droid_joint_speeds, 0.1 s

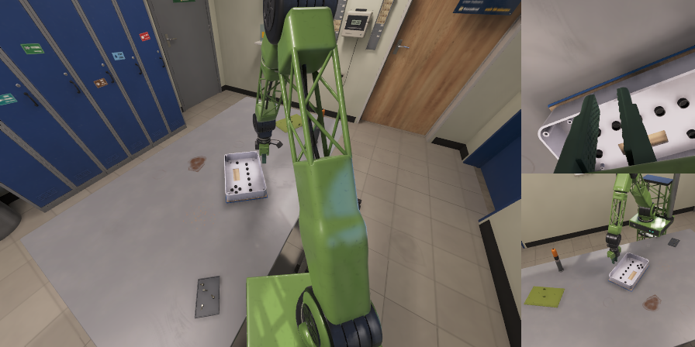R joints -10 38 117 -3 25 -74, 748 119 85, 0 -2 -100, -100 7 0, 21. Torso joints 583. Base. Head -4 46. Camera 20 188 745, 69 -5 -72, -7 -100 0

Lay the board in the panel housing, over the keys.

[0.00, -0.01, 0.01, 0.00, -0.01, -0.01, 0.79, 0.000, 0.231, -0.163, -0.11, 0.00, 0.00]
